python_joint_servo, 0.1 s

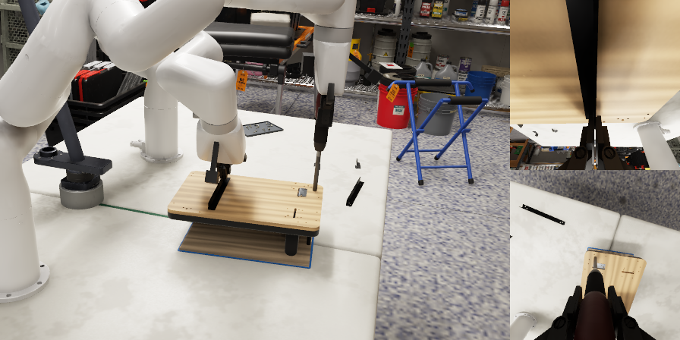R joints 18 36 34 63 -19 86 33, 551 60 279, 0 1 -100, 26 -97 -1, 34. L joints 121 53 -82 113 31 83 -62, 344 36 129, -6 47 -88, -99 -11 1, 1. Camera 670 -1010 610, -22 89 -40, 96 26 5
right.servo_j([0.315, 0.630, 0.585, 1.105, -0.327, 1.493, 0.570])
right.gripper.move(0.034)
left.servo_j([2.110, 0.924, -1.440, 1.980, 0.548, 1.447, -1.086])
left.gripper.move(0.001)

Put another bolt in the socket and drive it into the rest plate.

right.servo_j([0.315, 0.633, 0.586, 1.098, -0.324, 1.498, 0.569])
right.gripper.move(0.000)
left.servo_j([2.109, 0.923, -1.439, 1.980, 0.548, 1.447, -1.088])
left.gripper.move(0.000)
